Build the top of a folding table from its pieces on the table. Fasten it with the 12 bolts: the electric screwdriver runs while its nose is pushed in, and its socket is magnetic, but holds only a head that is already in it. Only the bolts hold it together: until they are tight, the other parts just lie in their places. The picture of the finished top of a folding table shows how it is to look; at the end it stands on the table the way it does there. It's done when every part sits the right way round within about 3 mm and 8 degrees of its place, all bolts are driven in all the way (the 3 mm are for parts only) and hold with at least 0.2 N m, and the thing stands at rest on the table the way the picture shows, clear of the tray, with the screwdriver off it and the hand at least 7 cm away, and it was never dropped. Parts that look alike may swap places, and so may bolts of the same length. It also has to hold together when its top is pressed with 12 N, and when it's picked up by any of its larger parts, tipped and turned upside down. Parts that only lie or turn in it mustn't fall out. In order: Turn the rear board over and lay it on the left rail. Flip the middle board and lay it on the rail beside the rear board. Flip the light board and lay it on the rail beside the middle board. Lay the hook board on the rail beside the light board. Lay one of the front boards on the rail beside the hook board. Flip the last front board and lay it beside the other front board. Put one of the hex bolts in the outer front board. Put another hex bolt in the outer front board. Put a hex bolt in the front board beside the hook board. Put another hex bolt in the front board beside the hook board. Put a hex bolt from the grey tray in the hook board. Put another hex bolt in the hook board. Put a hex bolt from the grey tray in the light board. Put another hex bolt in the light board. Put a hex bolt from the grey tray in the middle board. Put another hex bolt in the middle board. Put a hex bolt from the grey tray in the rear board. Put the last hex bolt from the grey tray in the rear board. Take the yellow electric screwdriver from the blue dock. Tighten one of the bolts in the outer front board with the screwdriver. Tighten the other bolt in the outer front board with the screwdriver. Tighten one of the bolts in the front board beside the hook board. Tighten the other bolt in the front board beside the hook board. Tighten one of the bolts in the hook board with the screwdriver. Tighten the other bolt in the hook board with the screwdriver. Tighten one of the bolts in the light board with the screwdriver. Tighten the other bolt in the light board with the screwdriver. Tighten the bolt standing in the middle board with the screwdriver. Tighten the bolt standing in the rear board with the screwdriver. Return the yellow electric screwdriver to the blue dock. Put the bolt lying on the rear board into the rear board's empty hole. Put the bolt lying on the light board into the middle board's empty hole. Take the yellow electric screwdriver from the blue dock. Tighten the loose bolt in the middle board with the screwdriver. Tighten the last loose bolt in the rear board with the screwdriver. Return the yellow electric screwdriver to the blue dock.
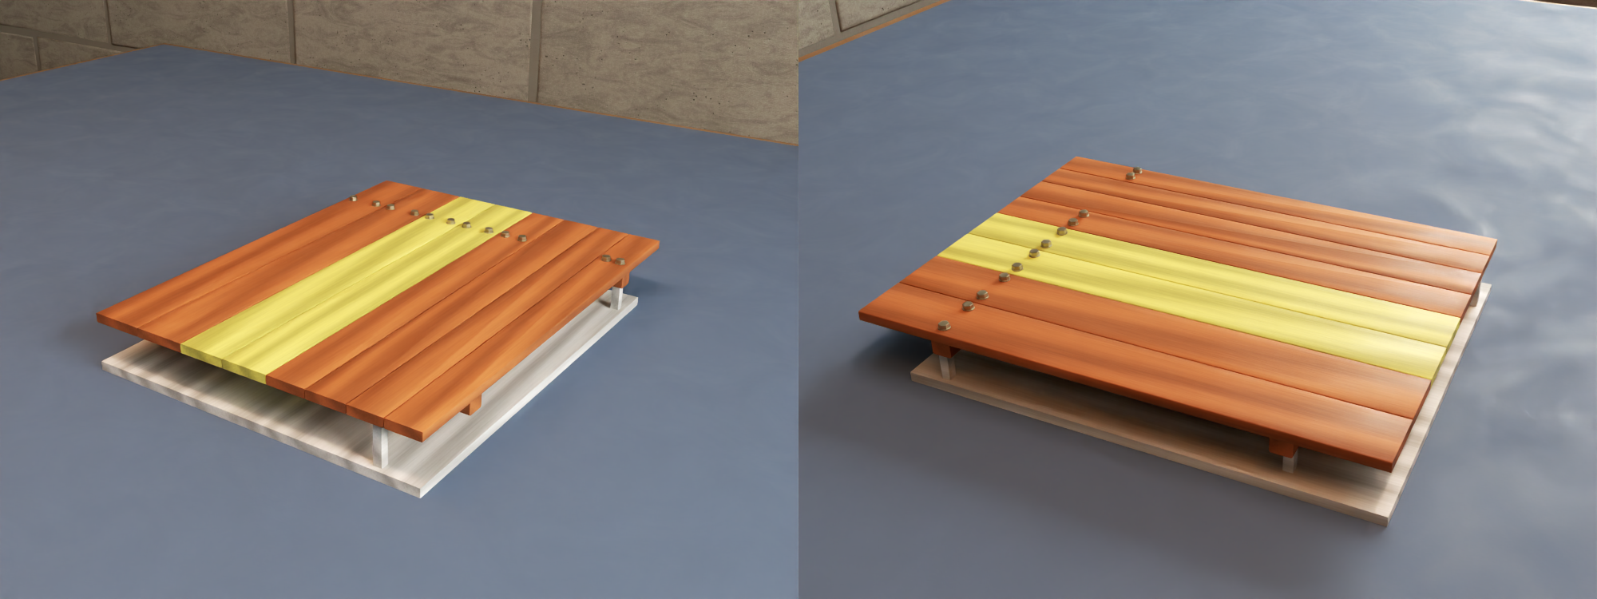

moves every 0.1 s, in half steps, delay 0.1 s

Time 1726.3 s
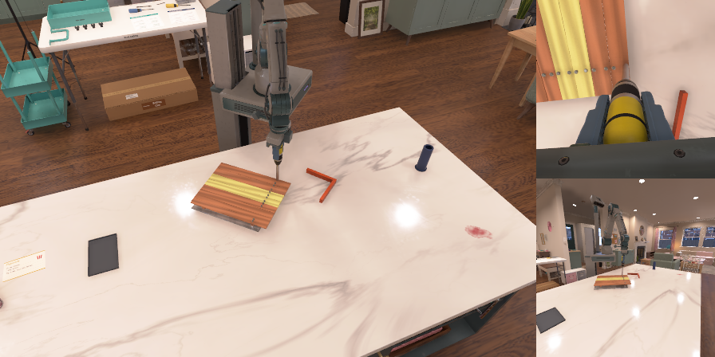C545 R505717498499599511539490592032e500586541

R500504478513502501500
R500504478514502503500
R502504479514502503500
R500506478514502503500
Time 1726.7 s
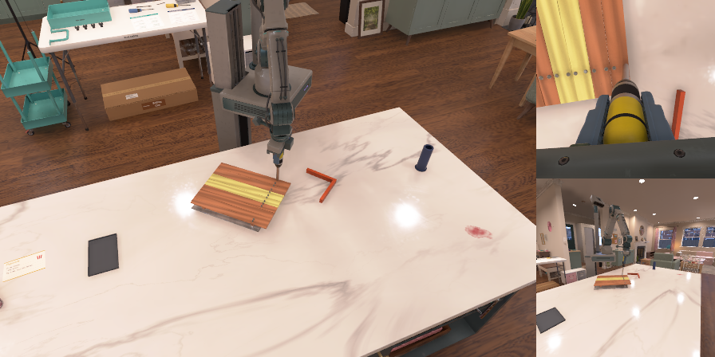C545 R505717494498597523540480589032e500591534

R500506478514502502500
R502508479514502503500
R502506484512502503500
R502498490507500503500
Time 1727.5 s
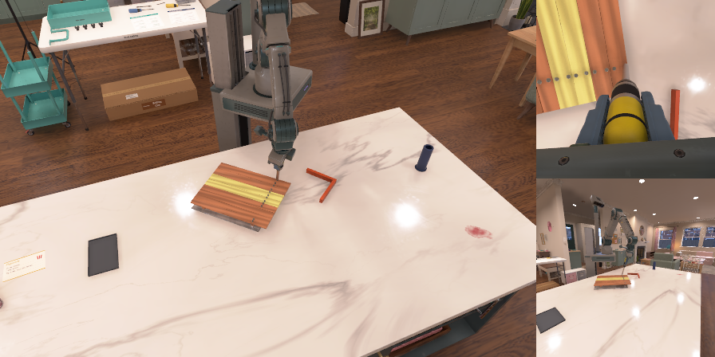C545 R506717488496592539543467584032e501599526

R497480514482498497500
R494476519476496496500
R495476522471496497500
R495476524468498498500
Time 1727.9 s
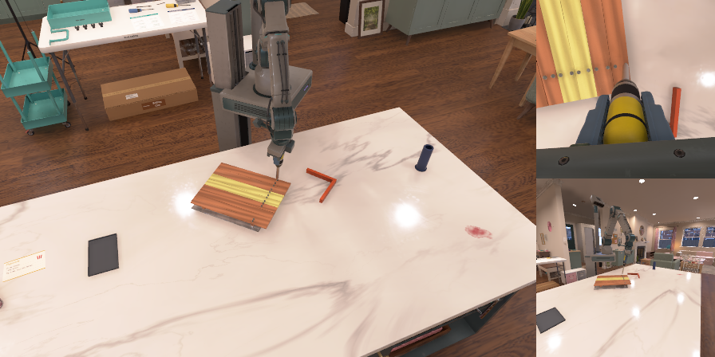C545 R505713490497596527541476588032e500592533

R495480524469498496500
R492482518473498498500
R494486515479498498500
hold
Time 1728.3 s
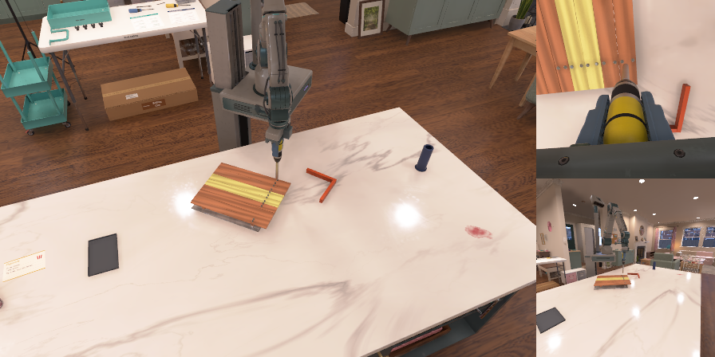C545 R504709495499600505539495592032e499583547

hold
R501500498500500500500
R500498500
R499498502
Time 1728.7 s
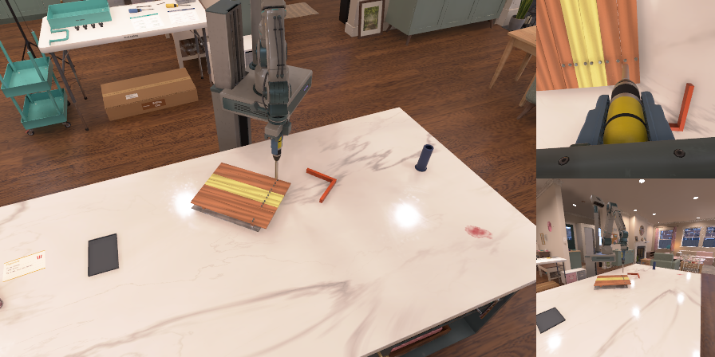C545 R504709496499600501538499592032e499581550

hold
hold
hold
hold
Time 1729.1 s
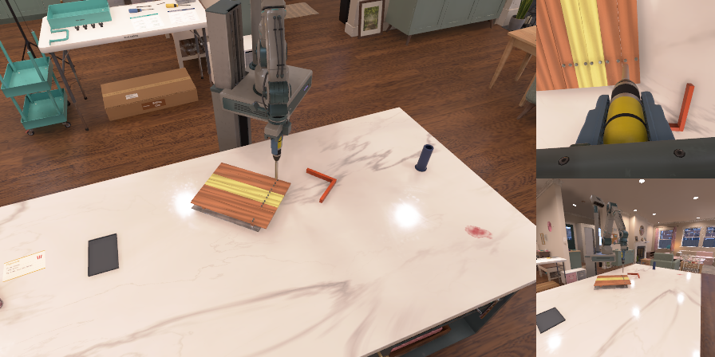C545 R503709496499600501539500592032e499581550

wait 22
R499504502
R494520504
R491532505498500499500
R492526503
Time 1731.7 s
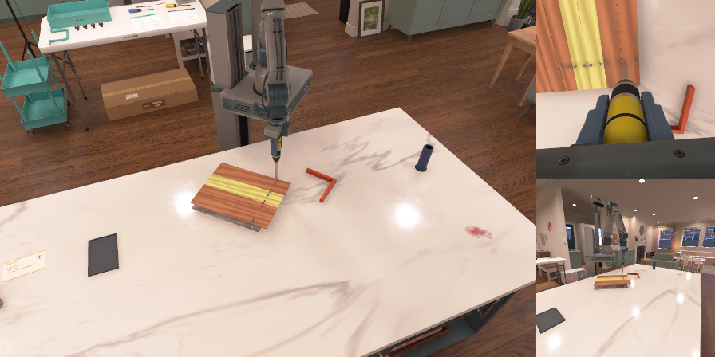C545 R503712496499600501539500592032e499582548

hold
hold
hold
hold
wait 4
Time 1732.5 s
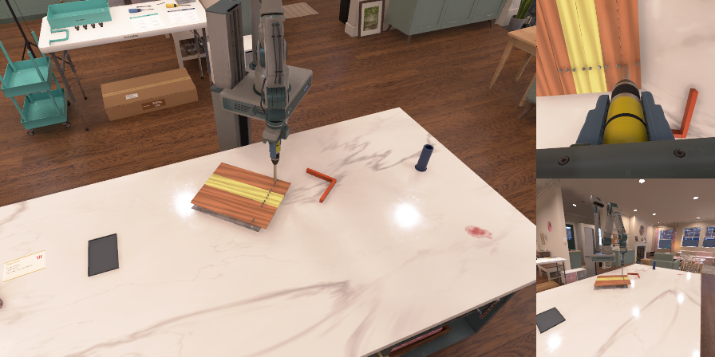C545 R502714497500600500538500592032e498583546

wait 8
R500502500
R500506500
R500508500
R500508500
R500508500
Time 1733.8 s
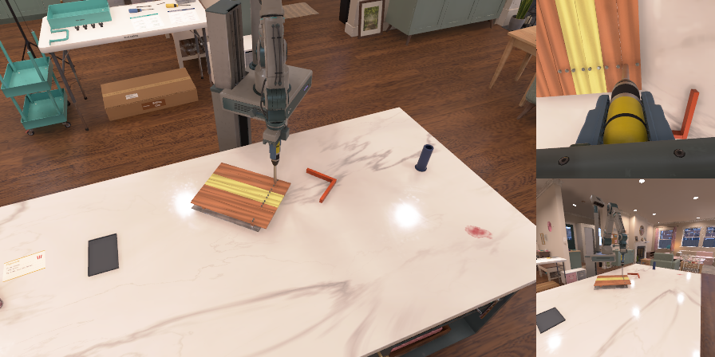C545 R502715497500600500538500592032e498583545

hold
R500506500
R499506502
hold
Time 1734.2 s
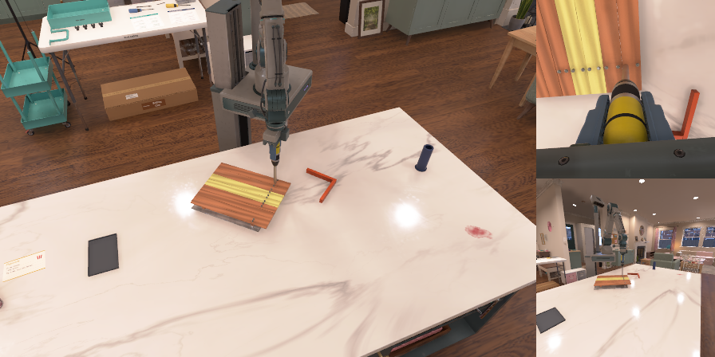C545 R502716496500600500538500592032e498584545

R500506500
R500506500
R500508500
hold
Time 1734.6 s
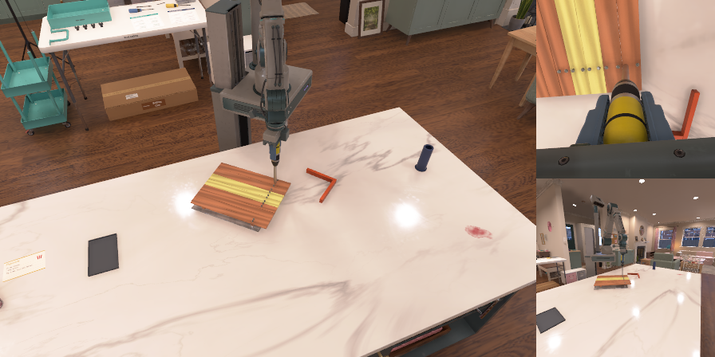C545 R502716497500600500538500592032e498584545

hold
hold
R500506500
hold
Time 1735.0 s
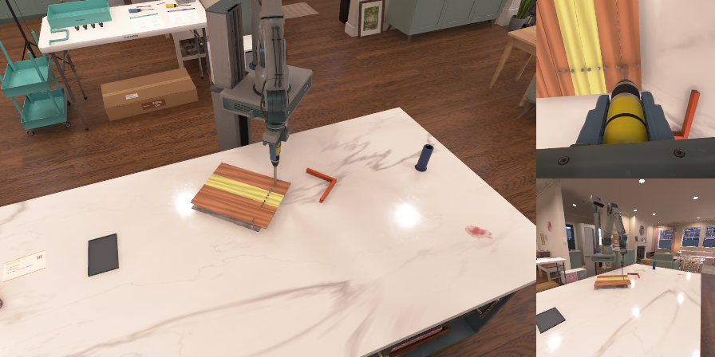C545 R502716497500600500538500592032e498584544

R499506502
R499506502
hold
R500506500
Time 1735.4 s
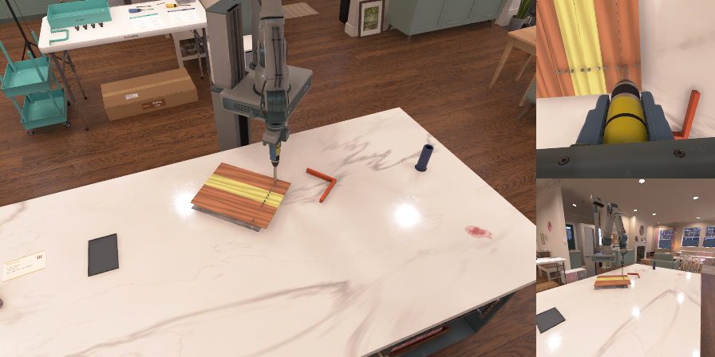C545 R502717497500600500538500592032e498584544

R500508500
hold
hold
hold
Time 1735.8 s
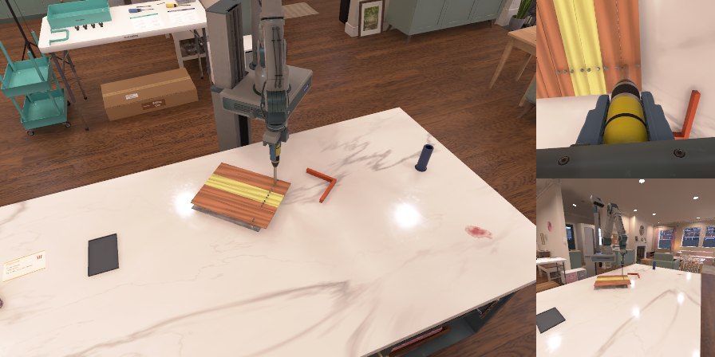C545 R502717497500600500538500592032e498584544

hold
hold
R500508500
hold
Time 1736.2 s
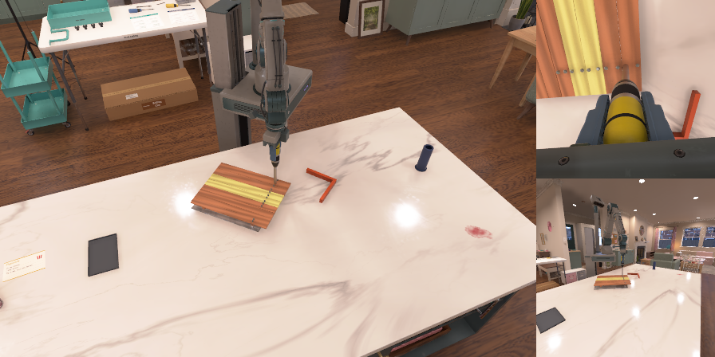C545 R502717497500600500538500592032e498584544

hold
hold
hold
hold
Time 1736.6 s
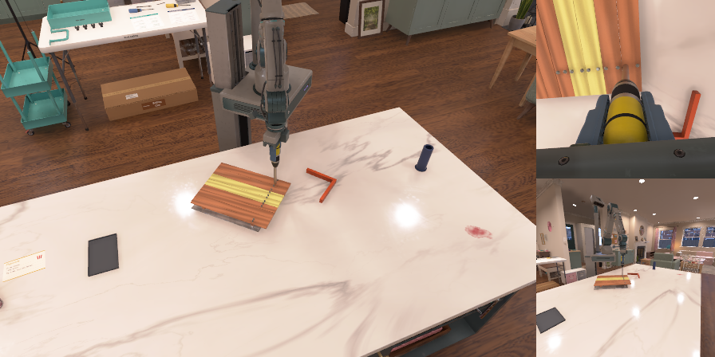C545 R502717497500600500538500592032e499584544

hold
R499508502
hold
hold
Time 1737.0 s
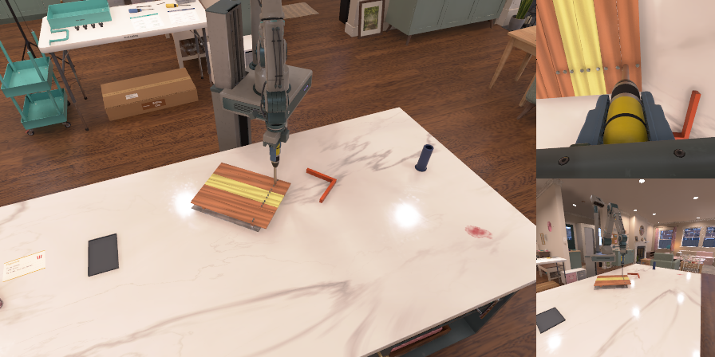C545 R502717497500600500538500592032e499585544

hold
R500506500
hold
hold
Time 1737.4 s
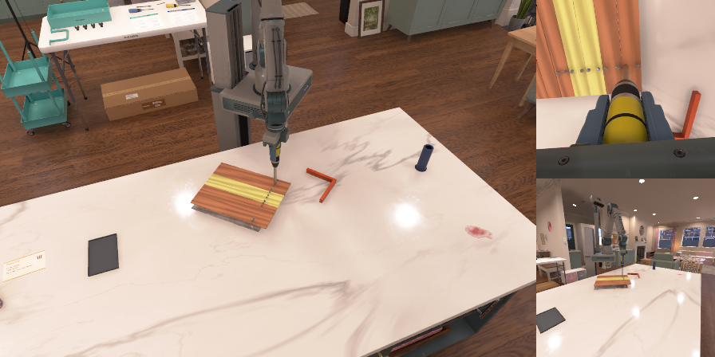C545 R502717497500600500538500592032e498585544

R500508500
hold
hold
hold
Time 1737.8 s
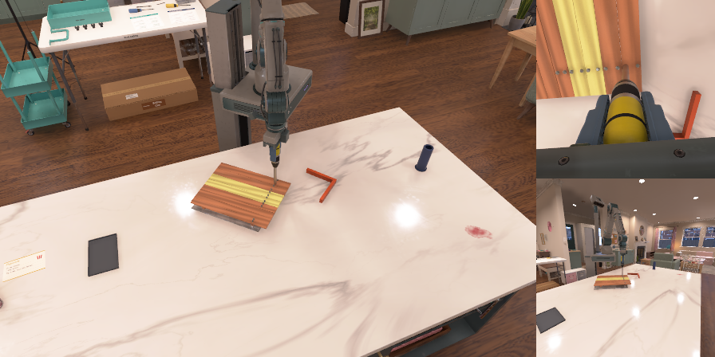C545 R502718497500600500538500592032e499585543

hold
hold
hold
R499508502
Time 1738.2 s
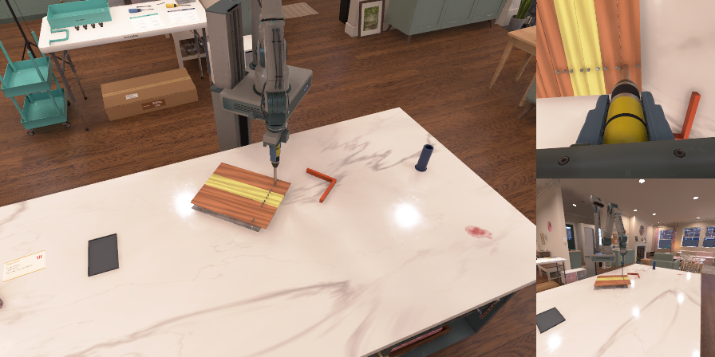C545 R502718497500600500538500593032e498585543

hold
hold
hold
hold
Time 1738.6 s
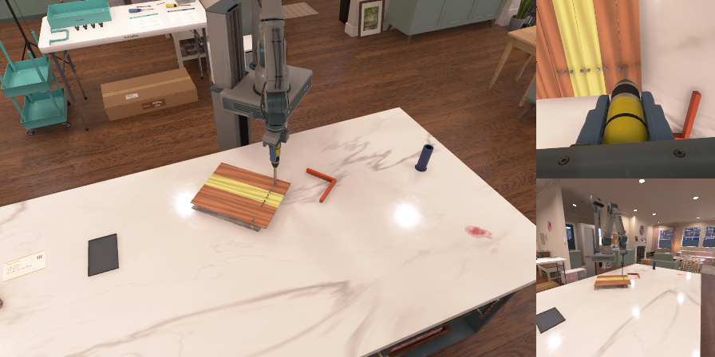C545 R502718497500600500538500592032e498585543

hold
hold
R500508500
hold
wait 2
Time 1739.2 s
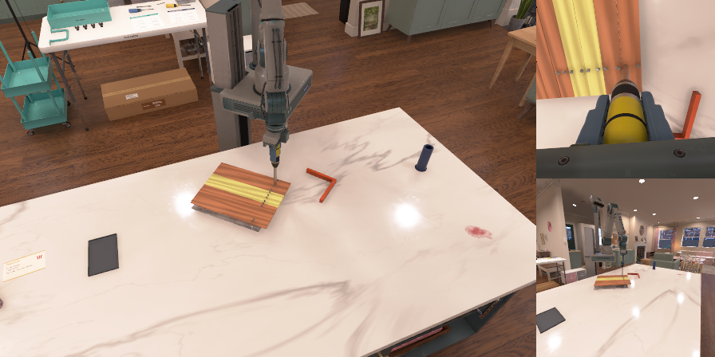C545 R502718497500600500538500592032e499585543

hold
hold
hold
hold
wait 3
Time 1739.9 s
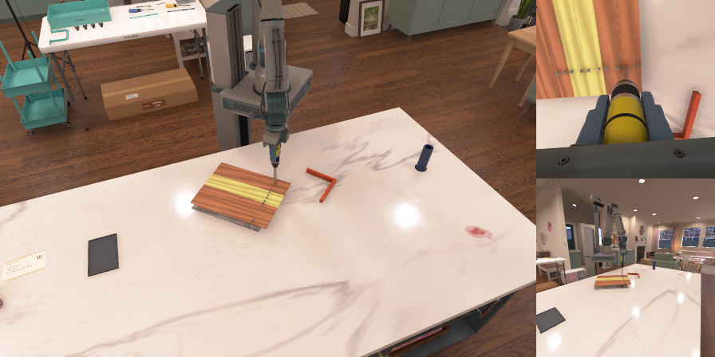C545 R502718497500600500538500592032e499585543

hold
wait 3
R500506500
R503500499501500503500
R506492496503500503500
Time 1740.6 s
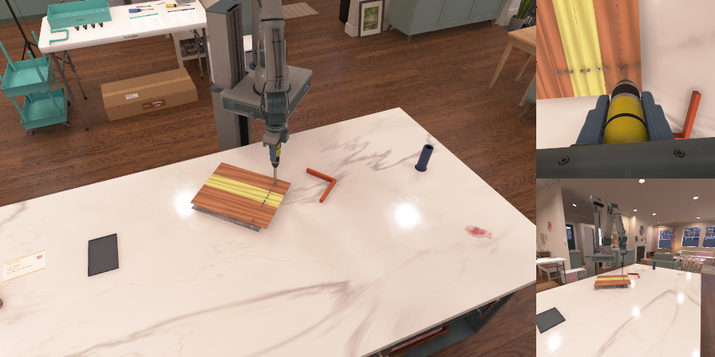C545 R502718497500600500538500592032e498585543

R509494493504500506500
R513498488506500507500
R517500485509500510500
R517500485509502510500
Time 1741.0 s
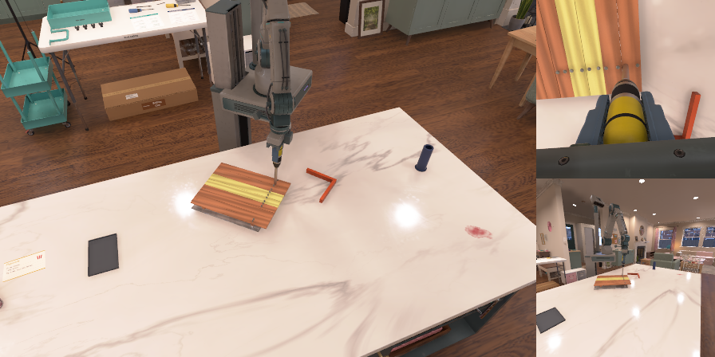C545 R504717495494600505538498592032e502586542

R519502486508502512500
R518502488508500512500e537518483
R519502486508500512500
R516504487509500510500
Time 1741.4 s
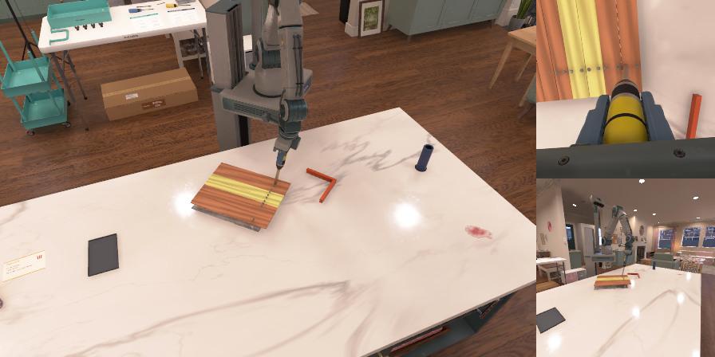C545 R508717492484598512539495592032e510589538

R516504487509502510500
R516504487508502512500
R518506488510500513500
R517506490508500512500
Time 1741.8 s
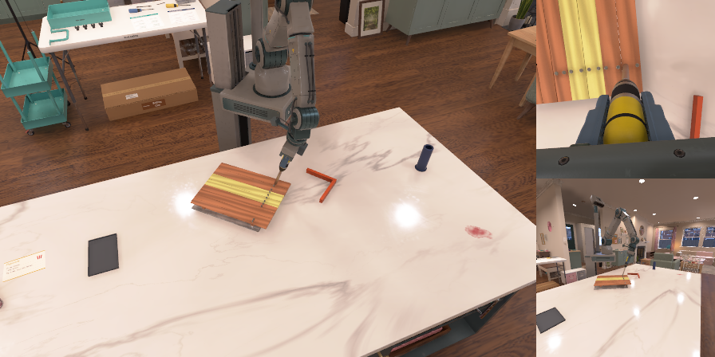C545 R511718489475595520541492591032e516594534

R509498493507500509500
R503488499504502506500
R499480502
R497480501
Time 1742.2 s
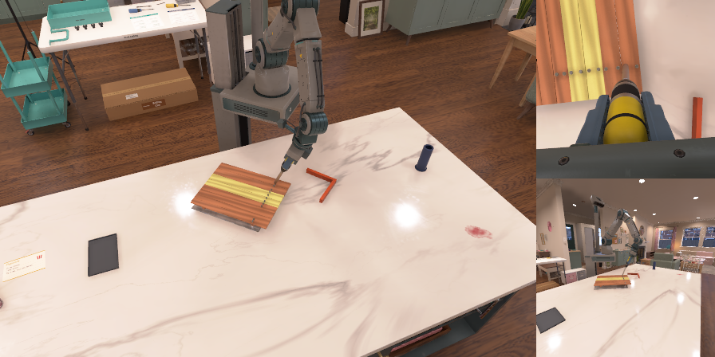C545 R513717488469592524542491590032e521598531

R492482503496498494500
R484482507491498485500
R476476512485498479500
R471474514481498477500
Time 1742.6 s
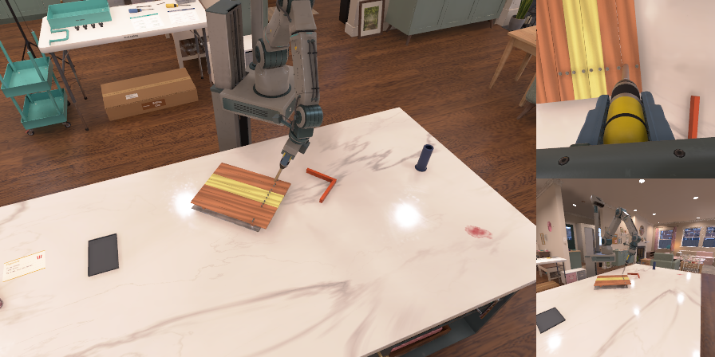C545 R511714489475595520541492591032e517594534

R471476514481498477500
R473478513482498475500
R474482511483500478500
R477486510486500481500
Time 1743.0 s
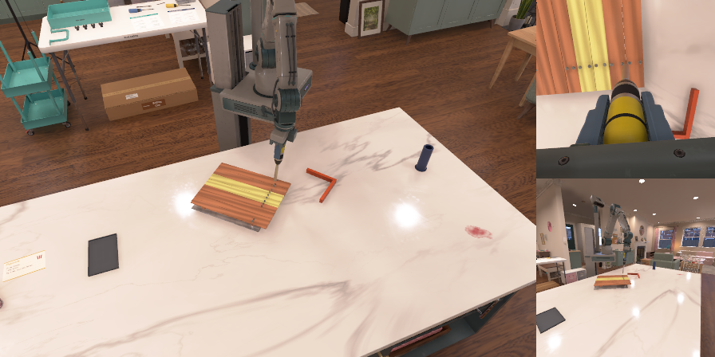C545 R505709492492600506538498592032e506585544

R487492505492500488500
hold
R502498501
hold
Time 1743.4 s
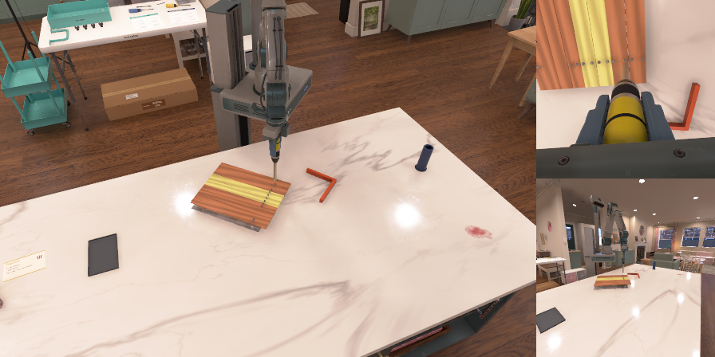C545 R502708493499600501538500592032e500582548

hold
hold
hold
hold
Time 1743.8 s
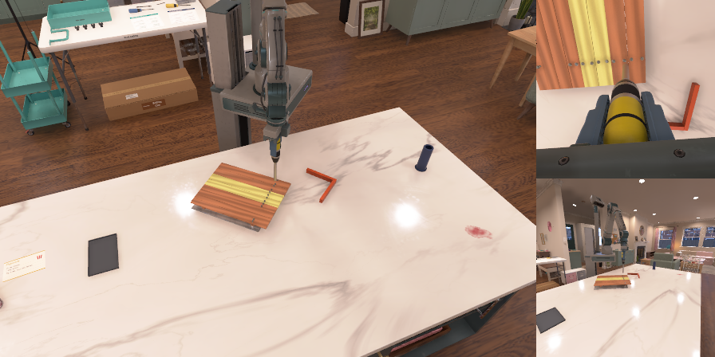C545 R502708493499600501538500592032e501582548

hold
hold
hold
hold
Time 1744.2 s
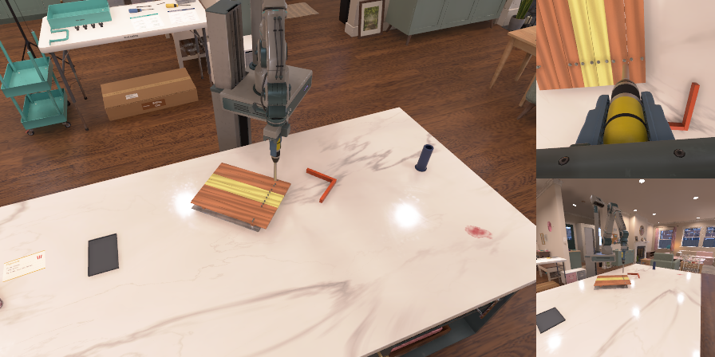C545 R502708493499600501539500592032e501582548

hold
hold
hold
hold
